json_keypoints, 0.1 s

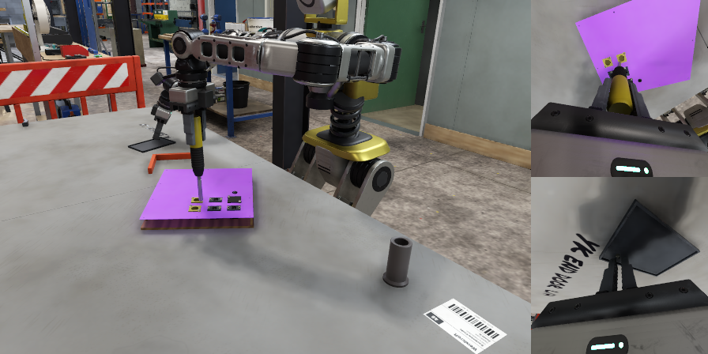R 370 -569 21, 34 -19 -92, 49 87 0, 9. L 477 71 200, 0 0 -100, -87 -50 0, 30. Base. Camera 836 921 485, -50 -77 -39, -84 55 0
{"right": {"points": [329.0, -545.9, 131.7, 363.0, -581.9, 21.4, 377.0, -556.7, 21.3]}, "left": {"points": [476.7, 70.1, 320.4, 455.2, 58.2, 200.3, 498.8, 83.2, 200.5]}, "base": [0.0, 0.0, 0.000]}

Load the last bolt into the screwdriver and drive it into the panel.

{"right": {"points": [329.1, -545.7, 127.7, 360.5, -586.2, 17.5, 379.5, -552.3, 17.3]}, "left": {"points": [477.2, 70.5, 316.5, 459.3, 60.7, 196.6, 494.4, 80.8, 196.5]}, "base": [-0.2, 0.0, 0.000]}
